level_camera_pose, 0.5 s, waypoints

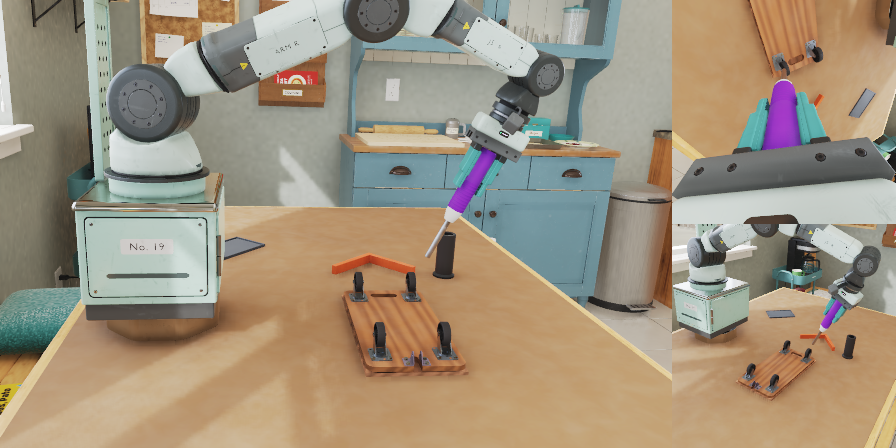R 252 208 1088, -41 91 5, -91 -41 -3, 32. Camera 453, 1 26 97, 100 -4 0
R563552522459591505409459497032

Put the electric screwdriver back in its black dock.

R567524541475597500414477545000
